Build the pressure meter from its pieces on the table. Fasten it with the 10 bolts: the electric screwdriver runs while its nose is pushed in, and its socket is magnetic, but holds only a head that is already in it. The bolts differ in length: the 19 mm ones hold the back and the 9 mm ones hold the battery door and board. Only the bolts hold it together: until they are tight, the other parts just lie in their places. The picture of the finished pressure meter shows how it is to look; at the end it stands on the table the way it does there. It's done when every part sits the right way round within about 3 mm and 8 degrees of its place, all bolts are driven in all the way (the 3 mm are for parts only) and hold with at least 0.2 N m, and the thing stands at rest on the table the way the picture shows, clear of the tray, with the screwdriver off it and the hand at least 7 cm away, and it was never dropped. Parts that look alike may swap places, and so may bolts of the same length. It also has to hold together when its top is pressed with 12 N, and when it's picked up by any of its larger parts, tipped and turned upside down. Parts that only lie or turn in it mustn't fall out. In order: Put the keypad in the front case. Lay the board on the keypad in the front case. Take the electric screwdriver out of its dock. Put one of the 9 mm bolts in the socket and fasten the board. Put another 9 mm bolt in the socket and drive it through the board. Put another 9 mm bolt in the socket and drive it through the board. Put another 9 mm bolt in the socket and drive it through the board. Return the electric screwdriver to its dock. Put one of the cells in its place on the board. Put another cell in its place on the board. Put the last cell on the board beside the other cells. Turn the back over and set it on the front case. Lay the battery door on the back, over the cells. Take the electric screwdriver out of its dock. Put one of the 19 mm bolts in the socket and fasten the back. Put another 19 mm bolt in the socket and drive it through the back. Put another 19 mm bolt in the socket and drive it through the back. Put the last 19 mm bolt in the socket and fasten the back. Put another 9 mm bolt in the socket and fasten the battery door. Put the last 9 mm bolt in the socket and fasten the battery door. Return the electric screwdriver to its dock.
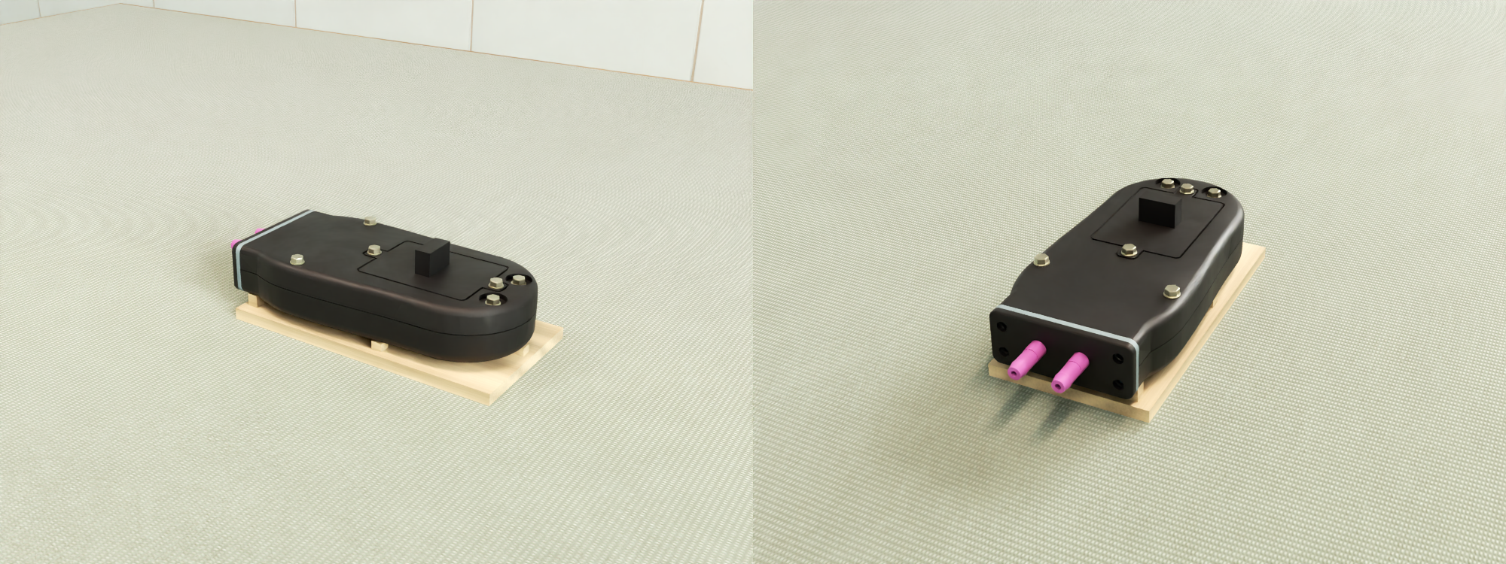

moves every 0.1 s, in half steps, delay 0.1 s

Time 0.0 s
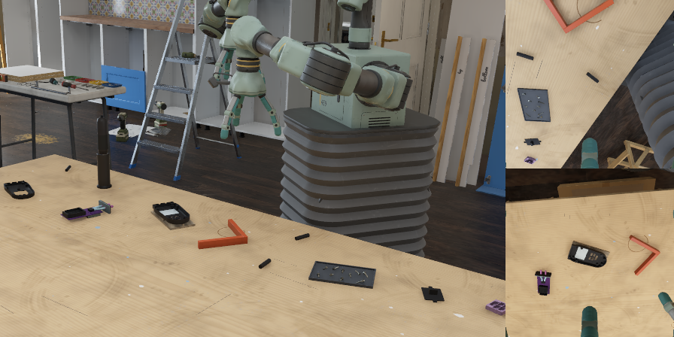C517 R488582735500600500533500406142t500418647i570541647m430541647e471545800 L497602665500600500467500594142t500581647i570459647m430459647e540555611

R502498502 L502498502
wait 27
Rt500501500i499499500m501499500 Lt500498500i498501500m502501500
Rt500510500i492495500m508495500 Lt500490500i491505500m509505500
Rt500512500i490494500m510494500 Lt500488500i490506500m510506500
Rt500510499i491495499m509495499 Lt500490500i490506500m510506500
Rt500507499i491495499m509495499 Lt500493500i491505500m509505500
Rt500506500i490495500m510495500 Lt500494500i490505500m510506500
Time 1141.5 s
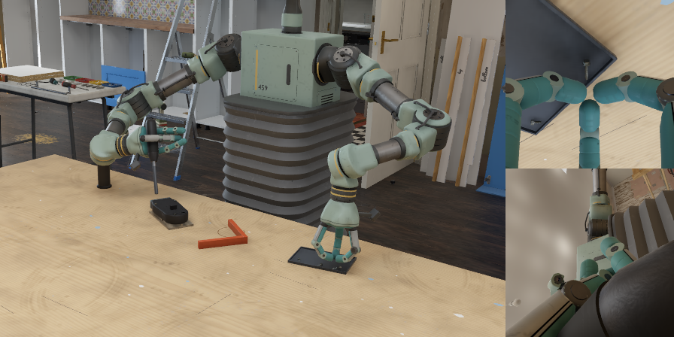C517 R448620712594474478531544584027t500527634i512512655m483509656e405614791 L552668612492599489573498432008t500512632i510494632m490494633e614597658

Rt504508493m506493498
Rt504508493i499496500m507492497
Rt504508493m507492497
Rt504508493i500496500m503494498
Rt504508493m499496500
Rt504508493i500497500m498497500
Rt504508493
Rt504508493i499496499m500496499
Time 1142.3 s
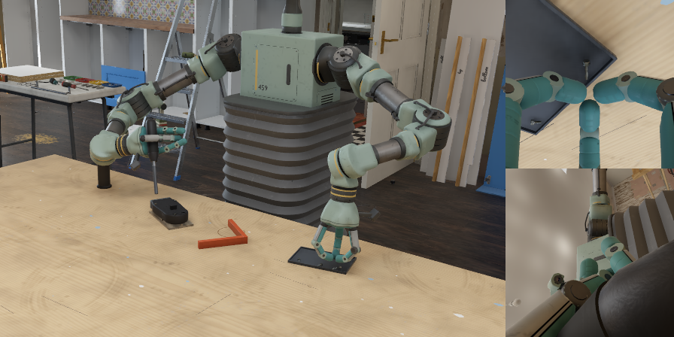C517 R448620712594474478531544584026t500527634i513513656m485508655e405614791 L552668612492599489573498432008t500512632i510494632m490494633e614597658

Rt504508493i497495499
Rt504508493 L505496503502500500500t500499500i499501499m502501499
Rt504508493i499496499 L509496506507500495500t500497498i496502497m504503497
Rt504508493 L516498509513500491500t500496497i494503496m506504496
Rt504508493i500497499 L520502510518500488500t500496497i494503496m506503496
Rt504508493i500497499 L520508508518500488500t500497499
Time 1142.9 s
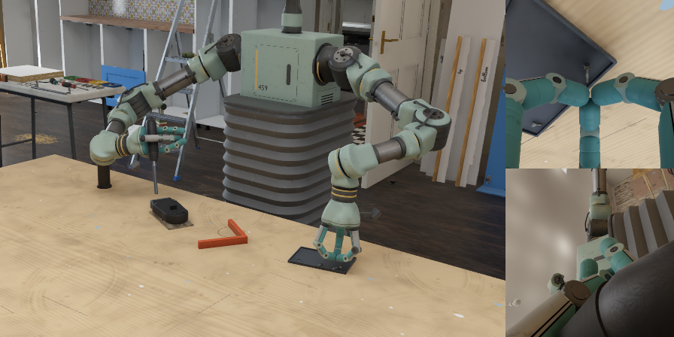C517 R448620712594474478531544584025t500527634i512512655m485508655e405614791 L553668613495600492573499432001t500509630i507496630m493497630e613596657

Rt504508493m501496500 L516516507t500497499i496502498m504502498
Rt504508493i500497500 L509518506507500495500i496502498
Rt504508493m500496500 Lt500502502i502499503m498499502
Rt504508493m500496500 Lm498498502
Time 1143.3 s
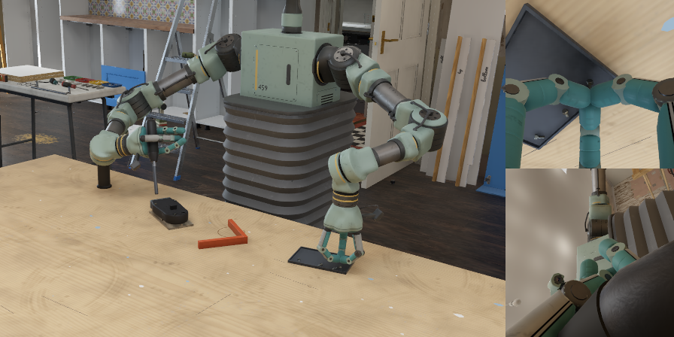C517 R448620712594474478531544584026t500527634i512512655m484509656e405614791 L556671614499600499573500432000t500508631i506496630m494497630e611597657

Rt504508493i499496500m499497500
Rt504508493m501496499 Li501499501m499499501
Rt504508493i500496500m503494499
Rt504508493m502495499
Rt504508493
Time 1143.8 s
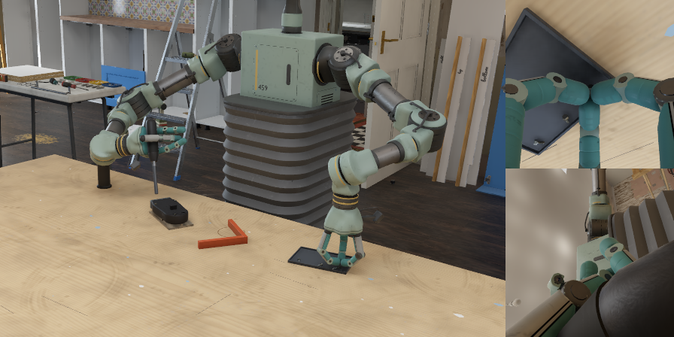C517 R448620712594474478531544584028t500527635i513512656m482510657e405614791 L556672614500600500573500432003t500510632i508495633m492495632e611597657

Rt504508493i499496499m504494498 Lt500496500i496503500m504503500
Rt504508493m504494498 L500500500
Rt504508493m503494498 L500502500t500496500i496503500m504503500
Rt504508493m503494498 L498504500t500499499i497501498m503501498
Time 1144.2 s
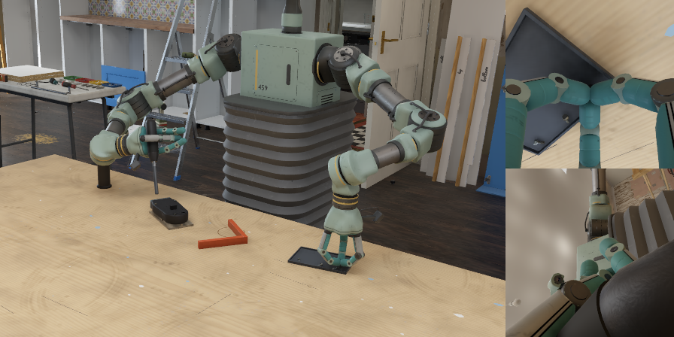C517 R448620712594474478531544584025t500527635i512512655m485508656e405614791 L556672614500600500573500432000t500508633i507496634m493496634e610598657

Rt504508493m501495498 L498504502t500496497i494503495m506503495
Rt504508493m501495498 L498504502t500493496i491505493m509505493
Rt504508493m500495498 L500504502t500493496i491505493m509505493
Rt504509493m500495498 L500506502
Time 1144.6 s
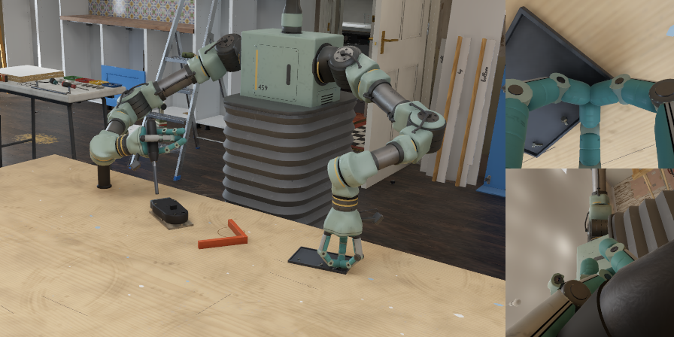C517 R448620712594474478531544584024t500527635i512512655m486508656e405614791 L556673614500600500573500432000t500507633i507497633m493496633e610598656

Rt504509493m499496498 L501506504
Rt504510491m497497498 L501506506
Rt503510491i500497500m496497498 L504508509t500497498i493503496m506503496
Rt503510491m496497498 L505508515
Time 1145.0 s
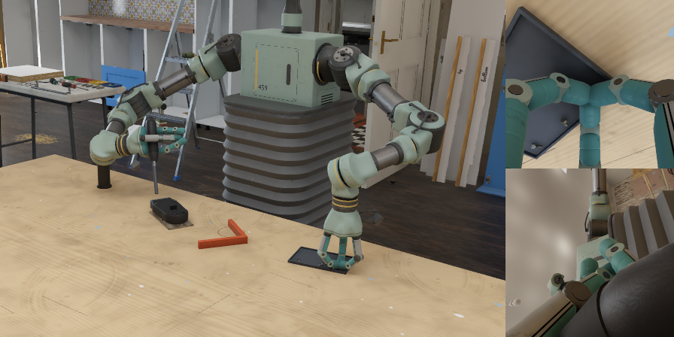C517 R448620712594474478531544584022t500526636i512512655m486507654e405614791 L556673614500600499573500432000t500506632i507497633m493496633e610598657

Rt504509492i501497500 L508508519t500496498i492504495m507504495
Rt504509492m496499500 L509506523t500496498i493503496m506504496
Rt504508493 L509506525
Rt504508493m498499500 L509506525
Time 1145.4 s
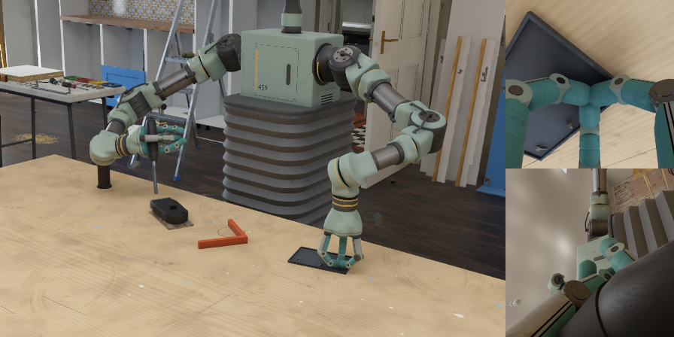C517 R448620712594474478531544584026t500527634i513512655m483507653e405614791 L556673616499600499573500432000t500507632i506496633m493496633e612598657

Rt504508493m499498500 L508502521t500498499i496502498m504502498
Rt504508493m500498501 L507494517t500499500i499500500m501500500
Rt504508493i500497500 L505484513t500505500i505497500m496498500
Rt504508493m501498501 L504474509i504498499
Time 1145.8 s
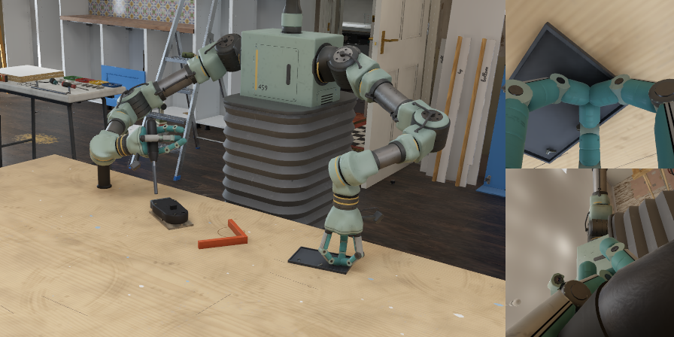C517 R448620712594474478531544584027t500527634i513512655m483508654e405614791 L557673618500600499573500432000t500508633i507496634m493496633e614597658

Rt504508493m501498500 L501470506
Rt504508493m502498500 L501476504
Rt504508493
Rt504508493 L500492502
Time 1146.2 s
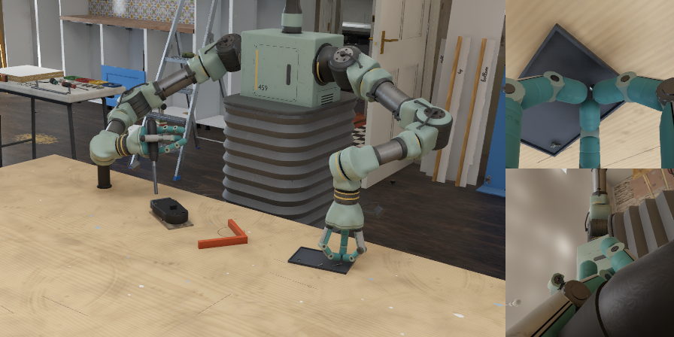C517 R448620712594474478531544584027t500527634i513513656m484509655e405614791 L557670619500600499573500432007t500512632i510494633m490494633e615596658

Rt504508493m502497500
Rt504508493
Rt504508493
Rt504508493i499496500
Rt504508493
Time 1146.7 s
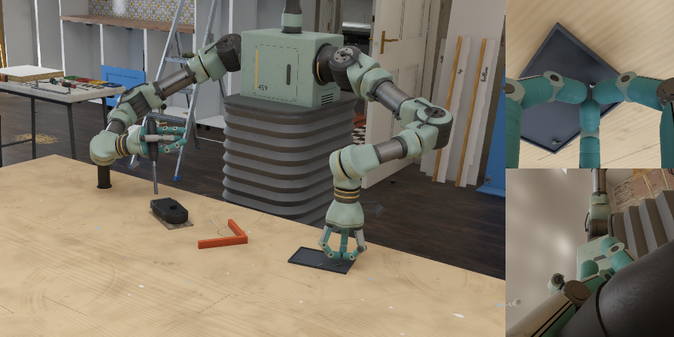C517 R448620712594474478531544584027t500527635i514513656m484509656e405614791 L557669619500600500573500432007t500512632i510494633m490494633e615596658

Rt504508493m502496500
Rt504508493i496494498m503495499
Rt504508493i494493498
Rt504508493i496495498m502495499
Rt504508493i500497499m503495499 L498488502
Rt504508493 L496474501500500502500
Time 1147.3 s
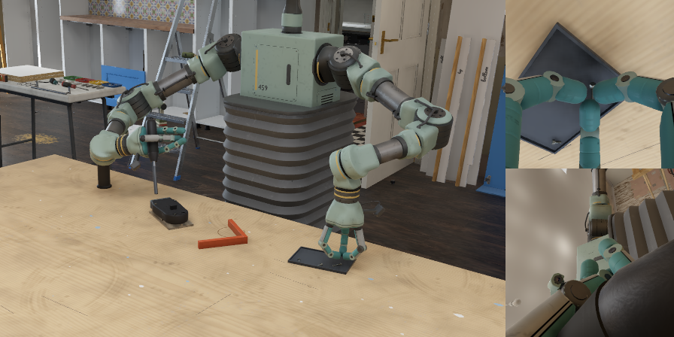C517 R448620712594474478531544584025t500527635i511511655m484509656e405614791 L557669619500600500573500432007t500512632i510494633m490494633e615596658

Rt504508493 L487466498498500509500
Rt504508493i499497500m502495499 L474468493495500517500
Rt504508493i499496500 L470486494494500520500
Rt504508493i500497500 L477508496495500515500
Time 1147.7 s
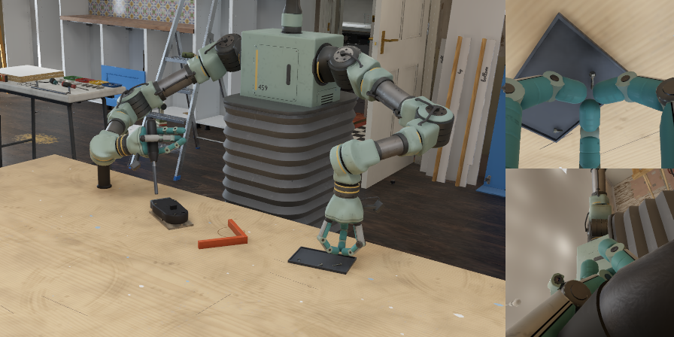C517 R448620712594474478531544584025t500527635i512512655m484509656e405614791 L555665618495600498573503432008t500512632i510494633m490494633e616595658

Rt504508493i501497500m502495499 L487518498
Rt504508493i501498500m502494499 L496518501
Rt504508493
Rt504508493
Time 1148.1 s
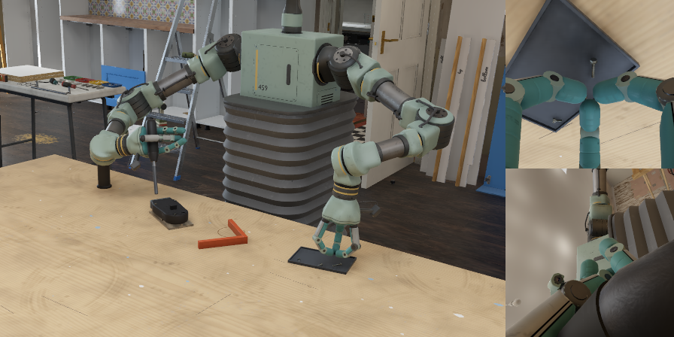C517 R448620712594474478531544584026t500527635i512512655m484509656e405614791 L553668618490599497573505432008t500512632i510494633m490494633e616596659

Rt504508493m504494498
Rt504508493
Rt504508493m503495499
Rt504508493
Rt504508493m502495499
Rt504508493m501496499
Rt504508493
Rt504508493m502495499
Rt504508493
Rt504508493m503495498
Rt504508493
Rt504508493
Rt504508493 L500498502
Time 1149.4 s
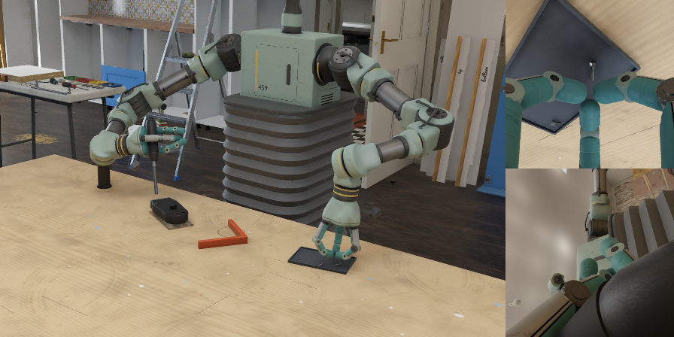C517 R448620712594474478531544584024t500527635i513512655m487507654e405614791 L553668618490599497573505432008t500512632i510494633m490494633e616596659

Rt504508493 L498508500500502500500
Rt504508493m500497500 L496522499
Rt504508493 L493530497
Rt504508493 L495530497500502500500
Rt504508493 L498524498
